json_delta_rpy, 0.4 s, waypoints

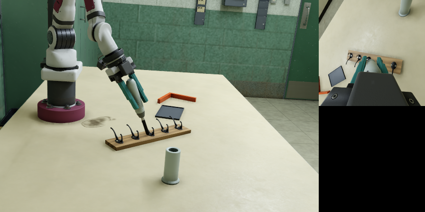R 278 -228 899, 53 -5 -84, -69 -59 -41, 30. Camera 238 -1351 1252, 9 95 -31, 99 -7 8

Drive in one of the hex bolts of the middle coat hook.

{"arm": {"position": {"x": 5.6, "y": 9.6, "z": 15.0}, "rotation": {"roll": -2.5, "pitch": 3.5, "yaw": -0.1}, "grip": 0.00}}
